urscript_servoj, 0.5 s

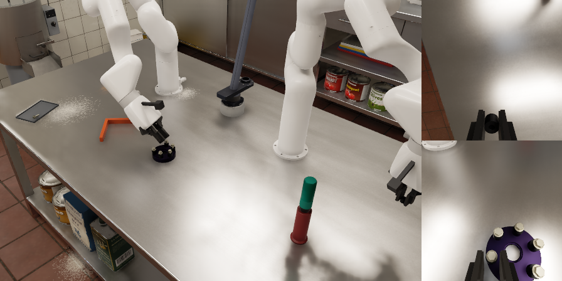R joints -37 31 67 142 44 24 -123, 375 -19 61, -21 68 -70, 96 29 0, 19. L joints 52 -1 -125 130 -1 49 -82, 193 755 152, 0 1 -100, -17 -99 -1, 16. Camera 1080 887 861, -59 -55 -59, -68 73 0
servoj([-0.6489, 0.5465, 1.1726, 2.4768, 0.7697, 0.4152, -2.1457]) # right
rq_move(202) # right
servoj([0.9092, -0.0144, -2.1756, 2.2645, -0.0164, 0.8600, -1.4227]) # left
rq_move(210) # left

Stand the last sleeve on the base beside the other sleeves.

servoj([-0.8731, 0.2127, 1.3043, 2.4585, 0.7876, 0.6033, -1.9677]) # right
servoj([1.1510, 0.4347, -2.2993, 2.3870, 0.3667, 1.0875, -1.5142]) # left
rq_move(232) # left
